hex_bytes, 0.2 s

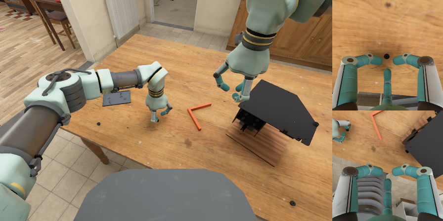R 196 322 331, 0 100 0, 85 0 -53, 24, tips 0 -20 132, 17 10 132, -17 10 132. L -40 583 445, 0 100 0, 96 0 27, 27, tips 0 22 133, 18 -10 132, -19 -11 132. Base. Camera 622, 0 77 63, 100 0 0

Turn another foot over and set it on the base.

800800800800800800D458008008008008008008008008007FA7FB839800800800CEE800800800800800800800800800800800800
